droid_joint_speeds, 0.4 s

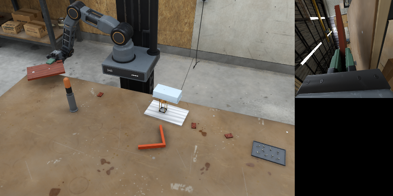R joints 90 63 99 94 88 -72, 247 -450 64, 100 -8 0, 0 0 -100, 12. Torso joints 460. Base. Camera 1386 611 979, -72 -24 -65, -32 95 0

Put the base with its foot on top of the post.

[-0.28, -0.34, 0.19, -0.13, 0.05, 0.16, 1.00, 0.000, 0.000, 0.000, 0.000]
